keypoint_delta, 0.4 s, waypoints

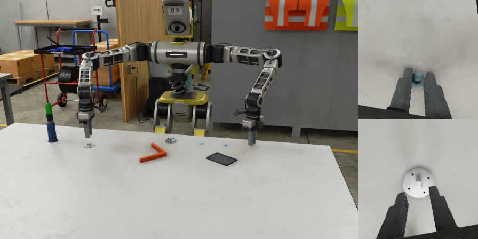R -441 635 1614, 0 100 0, -3 0 -100, 30. L 338 670 1582, 0 100 0, 68 0 74, 17. Base. Camera 697, 0 33 94, 100 1 0

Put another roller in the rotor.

R500500500 L459478511488500486511500511 B500500500
